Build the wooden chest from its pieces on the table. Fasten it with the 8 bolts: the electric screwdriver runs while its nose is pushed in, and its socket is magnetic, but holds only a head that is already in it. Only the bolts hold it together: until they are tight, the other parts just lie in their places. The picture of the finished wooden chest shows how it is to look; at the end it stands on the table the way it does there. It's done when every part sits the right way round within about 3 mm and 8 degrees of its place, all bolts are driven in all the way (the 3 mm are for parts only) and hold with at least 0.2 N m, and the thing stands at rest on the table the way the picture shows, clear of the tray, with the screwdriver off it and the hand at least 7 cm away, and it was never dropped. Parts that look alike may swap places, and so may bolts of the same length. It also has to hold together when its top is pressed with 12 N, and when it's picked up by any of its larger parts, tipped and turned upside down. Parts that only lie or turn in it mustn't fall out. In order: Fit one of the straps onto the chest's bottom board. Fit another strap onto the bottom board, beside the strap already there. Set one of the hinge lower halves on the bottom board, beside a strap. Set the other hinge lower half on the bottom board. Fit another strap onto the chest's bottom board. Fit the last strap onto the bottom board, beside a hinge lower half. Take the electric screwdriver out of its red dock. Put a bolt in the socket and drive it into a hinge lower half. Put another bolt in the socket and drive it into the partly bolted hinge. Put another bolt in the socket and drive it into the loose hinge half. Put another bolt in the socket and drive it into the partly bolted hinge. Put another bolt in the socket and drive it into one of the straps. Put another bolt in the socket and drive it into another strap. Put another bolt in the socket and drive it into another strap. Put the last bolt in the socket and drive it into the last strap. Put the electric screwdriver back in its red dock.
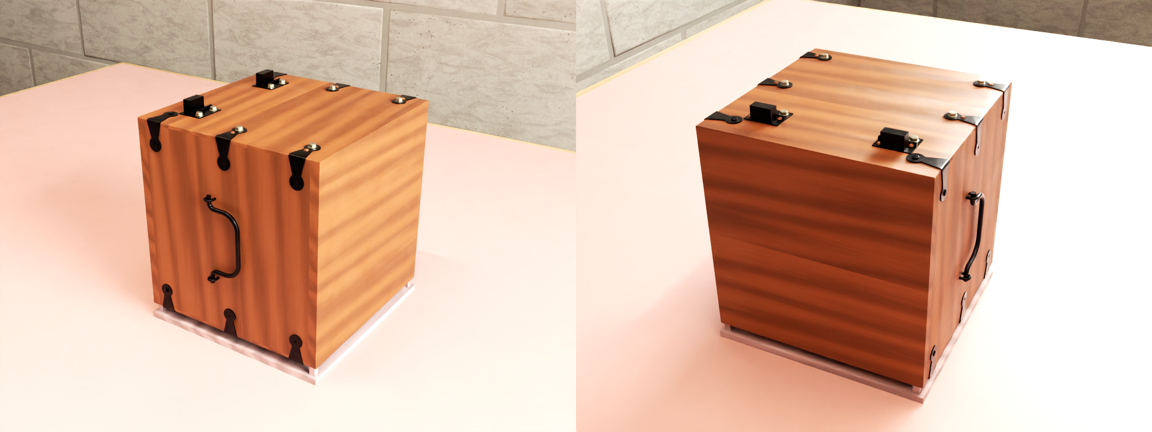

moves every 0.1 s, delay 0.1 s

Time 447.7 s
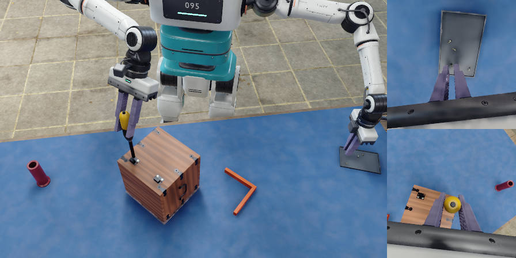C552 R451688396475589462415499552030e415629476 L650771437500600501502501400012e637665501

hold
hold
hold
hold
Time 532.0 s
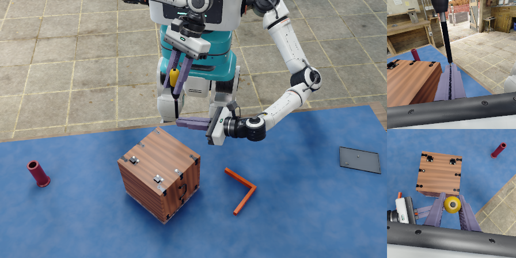C552 R484681431470590468426499567030e433617478 L485721434409526532533500594002e598706467

R502501500500491500500 L500499500
R502500500501484500500
R501500499501482500500
R501501499501482500500
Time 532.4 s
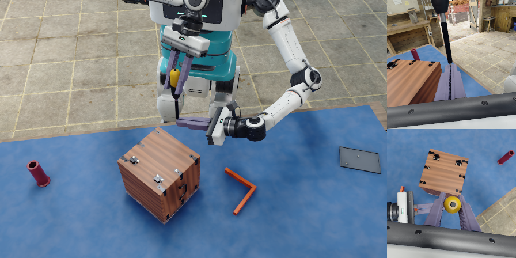C552 R484681431475589463415499553030e429617478 L485721434409527532533500594002e598706467

R501501499501482500500e483502503
R502500499501483500500 L500499500500500501500
R503500499500483500500
R503500499500482500500
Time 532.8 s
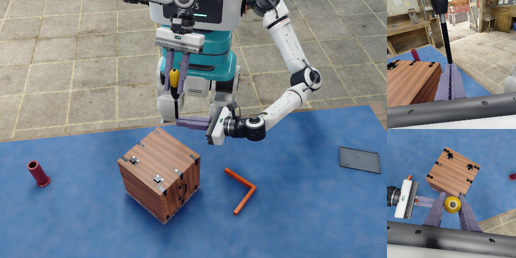C552 R485681430486590458404499528030e422619479 L485721434409526532533500594002e597706467

R503499500500482500500
R502499501500482500500
R502500501501482500500
R501500501501483500500
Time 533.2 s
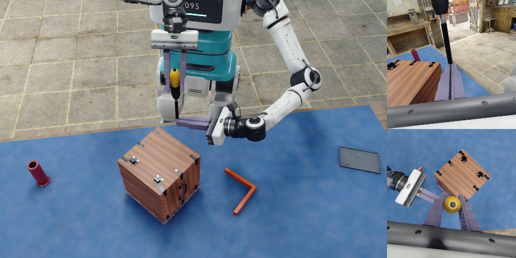C552 R486681430499589455400499500030e414622480 L485721434409526532533500594001e597706467

R501500500501483501500
R502500500501482501500
R503499501500482501500
R503499502500482501500
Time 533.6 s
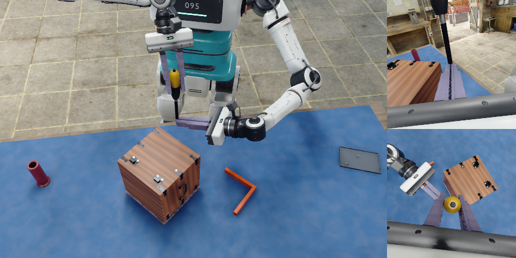C552 R486681430511590457404499473030e407627481 L485721434409526532533500594001e597706467

R502499502500482501500e489507504
R501500501501483500500 Le502497499
R501500501501483500500
R501500501500486501500
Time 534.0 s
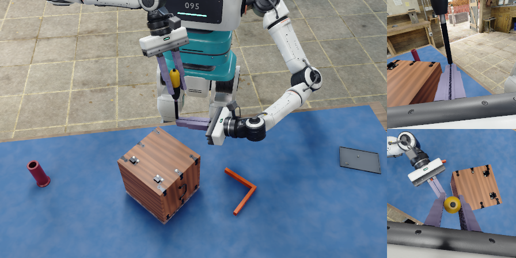C552 R487681431523589462415499448030e402631482 L485721434409526532533500594002e598706467

R500500501500498501500
R498500500500508501500
R498500500500510501500
R498501500500508501500
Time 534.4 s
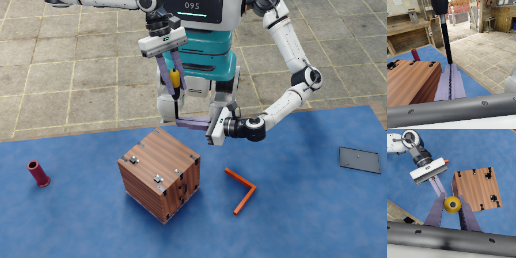C552 R487682431523589461415499447030e400632482 L485721434409526532533500594002e598705467

R499501500501505501500
hold
R500500500500500501500
hold
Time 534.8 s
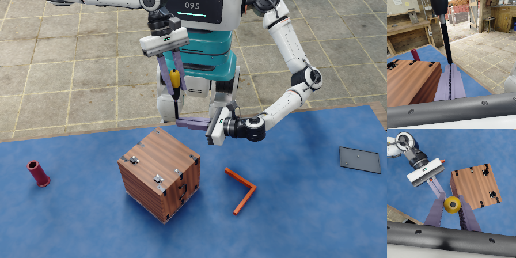C552 R487682431520590460412499453030e402631482 L485721434409526532533500594002e598705467

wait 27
L501499500500500500514
L501499500500500500508
hold
hold
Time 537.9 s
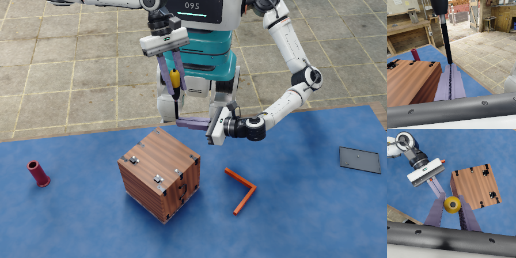C552 R487682431521589460412499452030e402631482 L485721434409527532533500594002e598705467

L500501500
hold
hold
hold
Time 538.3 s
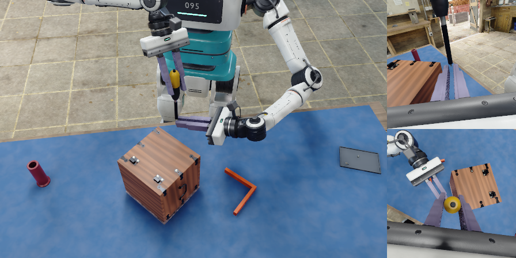C552 R487682431520590460412498452030e402631482 L485721434409526532533500594009e598705467

hold
hold
hold
hold
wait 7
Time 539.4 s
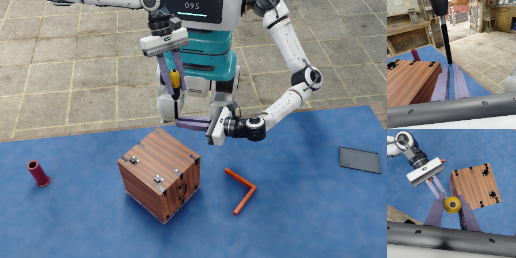C552 R487682431520590460412499452030e402631482 L485721434409526532533500594009e598705467

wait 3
R500498501 L501501500
R500496501 L503502500
R501490496500501500500 L509504498
R505480484500505500500 L517508495500500499500
R509476471500508500500 L527512493501499497503
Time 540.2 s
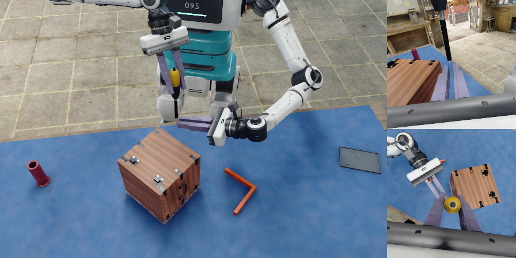C552 R487680430520590460412499453030e403630482 L487722433409526532533500594009e599705467

R513484461500511500500 L539513494503498494503
R515495455500513500500 L546512496505497490503
R515503453499514500500 L549511498506497488503
R514510455498513500500 L549511500506497487503
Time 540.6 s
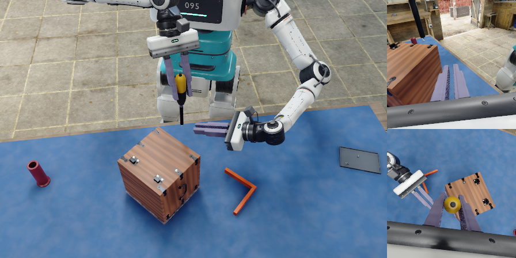C552 R492673414513590459405499468030e417627476 L503727431411533530529493595009e607702471

R512520461498511500500e534508488 L548511502506496487496
R509524472498509500500 L548511503505495487500
R504519486 L548511503505495486500
R501511497 L549511502506495486500
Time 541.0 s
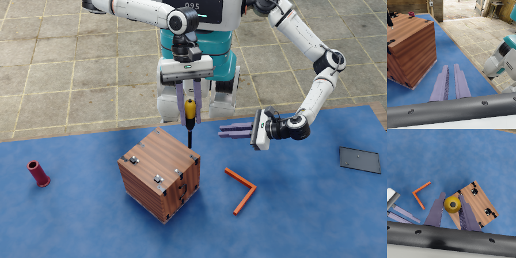C552 R498681397505590456401498485030e433630470 L525732431417548528520479596007e618693477

R499506501 L549511501506494486500
R500504501 L550511500505493487500
L551510501504493487500
L550509502504493486500
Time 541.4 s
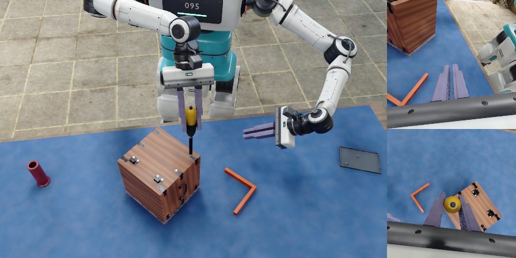C552 R498685396505589456401498485030e433632469 L546737431426562525505468595007e626685483

L550509501504492486500
L551510501504492486500
L550511503504492486500
L549511504503491487500
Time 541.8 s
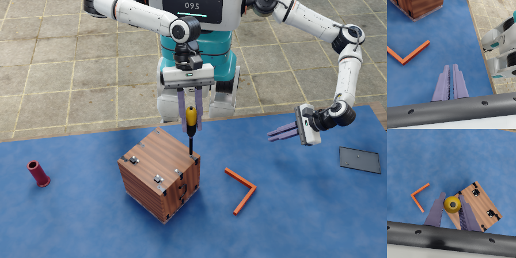C552 R498685396505589456401498485030e433632469 L569742432437575521486463592007e631678489

L550511502502490487500
L551510501502490486500
L552509502502490487500
L552509502502490487500
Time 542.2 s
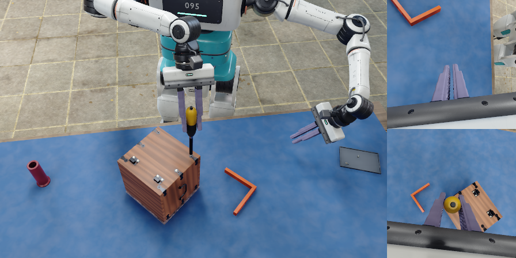C552 R498685396505589456401498485030e433632469 L592747433451586516465465587007e634672495

L552510501501489487500
L551511502500489487500
L550512502500489487500
L550513502500489487500
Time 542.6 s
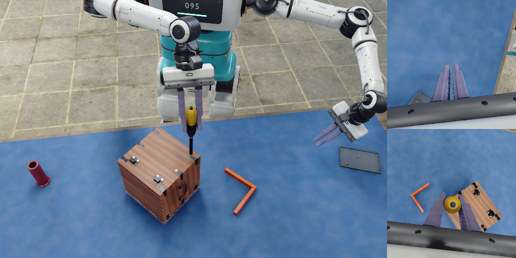C552 R498685396505589456401498485030e433632469 L615752433466594510445471579007e636667499

L550513503499488488500
L550512503498488488500
L550512503498488488500
L550515503497489488500
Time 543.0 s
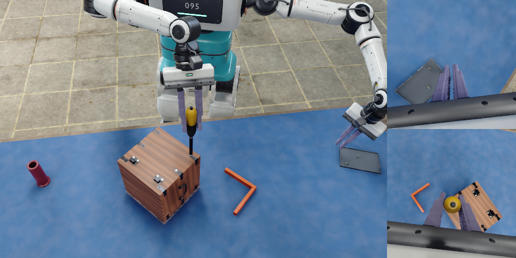C552 R498685396505589456401498485030e433632469 L637758434483598505428484567007e637665501

L547519502497489489500
L539521502497491491500
L522519501498495494500
L509515500499498497500
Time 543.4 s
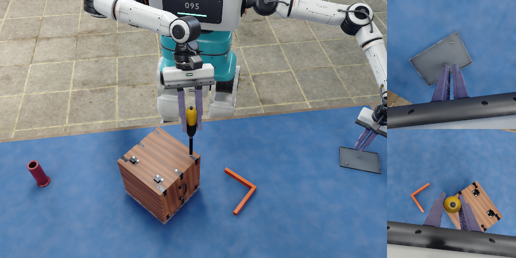C552 R498685396505589456401498485030e433632469 L658766435498600500416498554007e637667500

L503508499
L501504500
hold
hold
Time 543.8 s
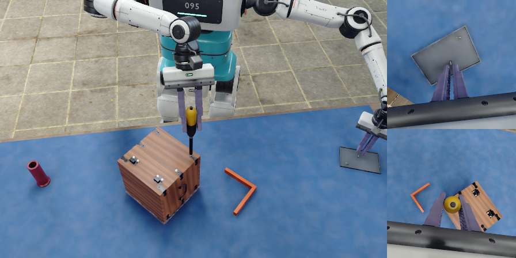C552 R498685396505589456401498485030e433632469 L661771435500600499415501553007e636669499

hold
hold
hold
hold
hold
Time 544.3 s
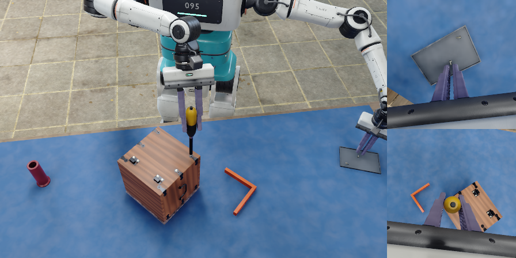C552 R498685396505589456401498485030e433632469 L660771436500600499415501553007e636669499

hold
hold
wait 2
R500500500
R501501500
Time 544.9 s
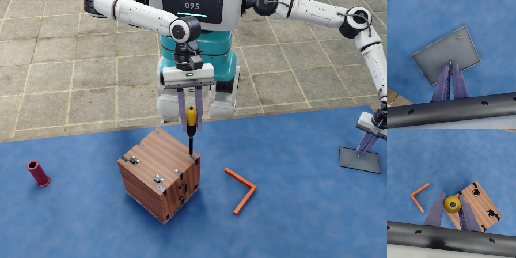C552 R498685396505589456401498485030e433632469 L660771436500600499415501553007e636669499

R501502501
R500503501
hold
R499501501
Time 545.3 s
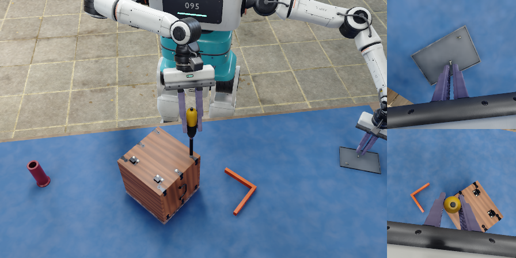C552 R499686397505589456401498485030e433632469 L661771436500600499415501553007e636669499

R500501501
R501501500
R501500500501500500500
hold
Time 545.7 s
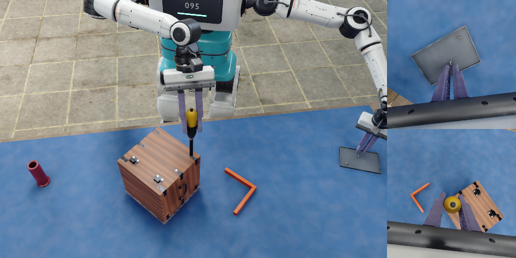C552 R499687397505590456401498485030e432633469 L660771435500600499415501553007e636669499

R500500500
R500501500
hold
hold
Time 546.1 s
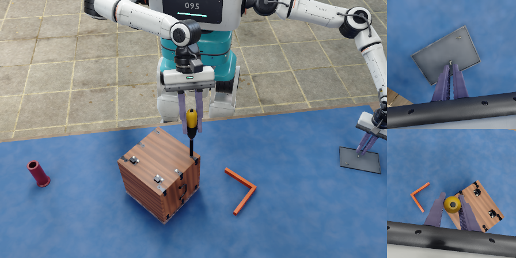C552 R499687396505590456401499485030e433633469 L660771435500600499415501553007e636669499

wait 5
R500500501
R500501501
R500502500
R500503500
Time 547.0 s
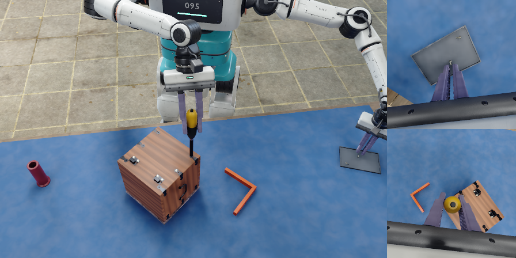C552 R499687397505589456401498485030e433633469 L660771436500600499415501553007e636669499

R501504500
hold
R500505500
hold
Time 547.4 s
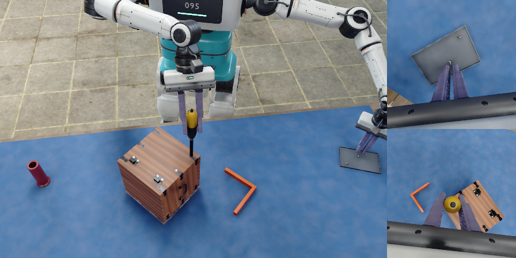C552 R499687396505590456401498485030e433633469 L660771436500600499415501553007e636669499

R500505500
hold
R501505500
hold
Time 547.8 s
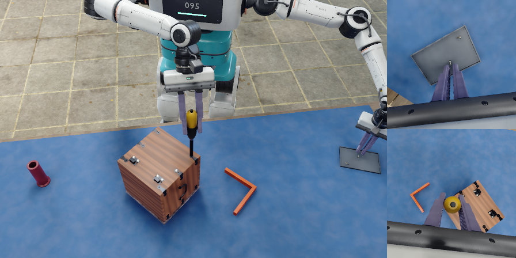C552 R499688397505589456401498485030e432633469 L660771436500600499415501553007e636669499

hold
hold
hold
hold
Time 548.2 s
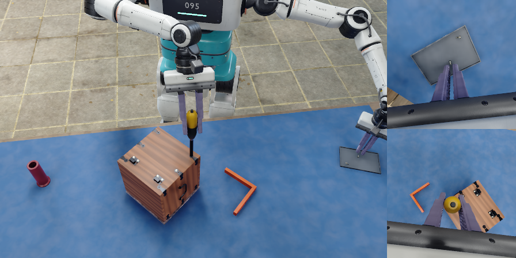C552 R499688396505590456401498485030e433633469 L660771436500600499415501553007e636669499

hold
R500505501
hold
R501506500
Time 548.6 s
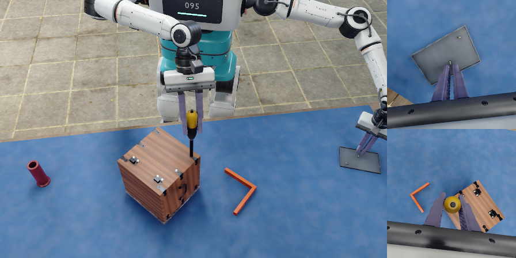C552 R499688397505589455401498485030e432633469 L660771436500600499415501553007e636669499

R500506500
R500506500
R500506500
hold
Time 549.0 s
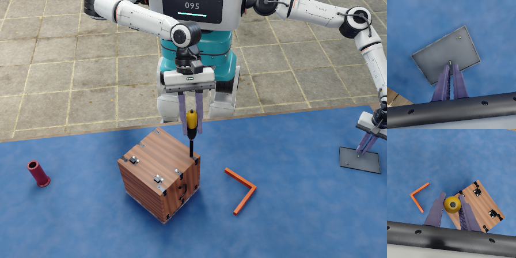C552 R499688397505589455401498485030e432633469 L660771436500600499415501553007e636669499

R500506500
hold
R500506500
hold
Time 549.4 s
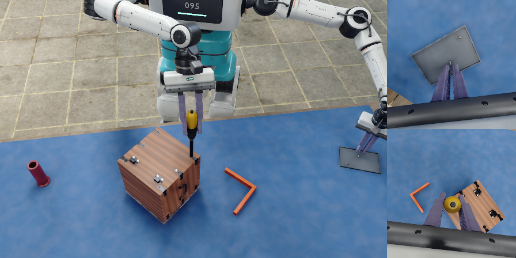C552 R499689397505589455401498485030e432633469 L660771436500600499415501553007e636669499

hold
hold
hold
hold
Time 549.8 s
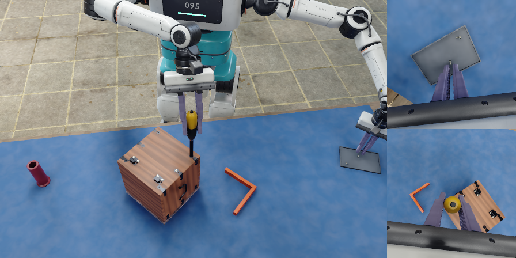C552 R499689397505589456401498485030e432634469 L660771436500600499415501553007e636669499

hold
hold
hold
hold
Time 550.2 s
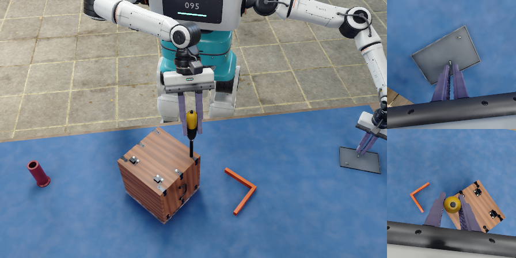C552 R499689397505589456401498485030e432634469 L660771436500600499415501553007e636669499

hold
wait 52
R500503501 L500502500
R501500501 L501504500
R501495501 L501506500
